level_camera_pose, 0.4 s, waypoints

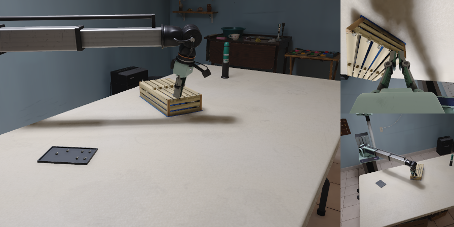R 27 355 1181, -20 97 17, -46 6 -88, 6. Base. Camera 449, 0 35 94, 100 1 0
R507589545480597517454506412006 B500500500

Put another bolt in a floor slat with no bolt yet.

R507590545480597517454506412000
